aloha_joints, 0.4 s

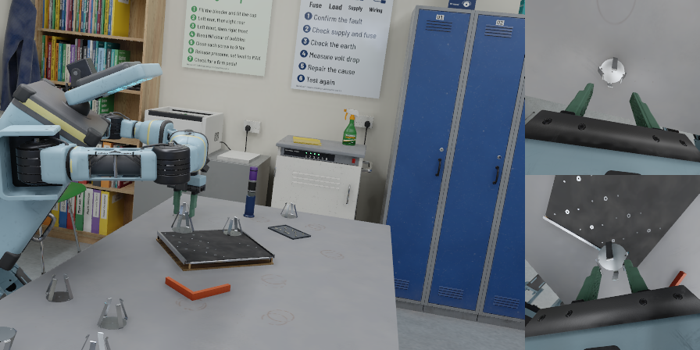R joints 125 13 -91 97 -85 90 23, 463 2 157, 0 0 -100, 87 -49 0, 43. L joints 116 75 -88 98 -91 88 5, 479 474 110, -1 0 -100, -31 -95 0, 66. Torso joints 365. Base. Camera 343 -1749 649, 20 96 -20, 98 -18 11
[2.020, 1.308, -1.535, 1.708, -1.594, 1.535, 0.086, 0.60, 2.184, 0.234, -1.589, 1.699, -1.481, 1.571, 0.399, 0.39, 0.365, 0.000, 0.000, 0.000]

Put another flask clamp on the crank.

[2.021, 1.308, -1.534, 1.710, -1.593, 1.536, 0.087, 0.60, 2.179, 0.021, -1.576, 1.501, -1.483, 1.573, 0.407, 0.30, 0.365, 0.000, 0.000, 0.000]
